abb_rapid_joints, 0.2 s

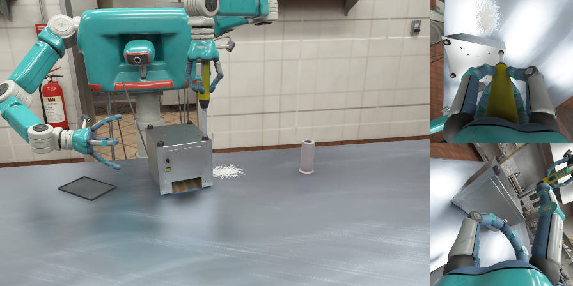R joints 34 37 -50 79 141 -51 -22, 449 -70 894, 1 99 -12, 98 2 21, 0, tips 0 -5 111, 75 0 122, 0 6 111, -75 0 122. L joints 90 47 -75 81 -82 91 121, 526 185 1058, 0 0 -100, 38 93 0, 25, tips 0 19 122, 19 0 123, 0 -20 122, -19 0 123. Torso joints 483. Base. Camera 1456 86 1229, -93 13 -33, 14 99 -2
T_ROB_R: MoveAbsJ [33.7,37.3,-49.6,78.8,141.2,-50.8,-22.1], vmax, fine, tool0;
T_ROB_R: g_MoveTo 0.0;
T_ROB_R: Set_thumb [0.0,-5.0,110.8];
T_ROB_R: Set_index [75.1,0.0,121.7];
T_ROB_R: Set_middle [0.0,5.8,110.8];
T_ROB_R: Set_ring [-75.5,0.0,122.0];
T_ROB_L: MoveAbsJ [90.4,46.8,-75.2,81.4,-82.2,90.8,120.6], vmax, fine, tool0;
T_ROB_L: g_MoveTo 25.1;
T_ROB_L: Set_thumb [0.0,18.6,122.4];
T_ROB_L: Set_index [18.8,0.0,123.0];
T_ROB_L: Set_middle [0.0,-19.9,122.2];
T_ROB_L: Set_ring [-19.2,0.0,122.8];
Set_torso [483.4];
Set_base [0.0,0.0,0.0];

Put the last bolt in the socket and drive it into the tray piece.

T_ROB_R: MoveAbsJ [33.8,37.2,-49.6,78.7,141.2,-50.8,-22.0], vmax, fine, tool0;
T_ROB_R: Set_thumb [0.0,2.8,104.7];
T_ROB_R: Set_index [75.0,0.0,121.7];
T_ROB_R: Set_middle [0.0,-6.1,101.2];
T_ROB_R: Set_ring [-75.5,0.0,121.4];
T_ROB_L: MoveAbsJ [90.0,46.7,-75.4,81.3,-82.2,90.6,120.5], vmax, fine, tool0;
T_ROB_L: g_MoveTo 10.3;
T_ROB_L: Set_thumb [-1.0,-8.0,105.3];
T_ROB_L: Set_index [-17.2,3.0,96.0];
T_ROB_L: Set_middle [-6.0,16.1,95.2];
T_ROB_L: Set_ring [19.8,2.0,92.2];
Set_base [0.1,0.0,0.0];
